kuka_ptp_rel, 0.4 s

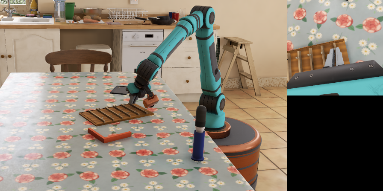R joints -12 18 99 -32 78 -59, 766 36 795, -8 -54 -84, -99 14 0, 6. Base. Camera 1953 1412 1395, -65 -70 -30, -74 67 3

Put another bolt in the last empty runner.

PTP_REL {A1 0.00, A2 0.08, A3 -0.13, A4 0.00, A5 0.16, A6 -0.09}
GRIP(9.9)
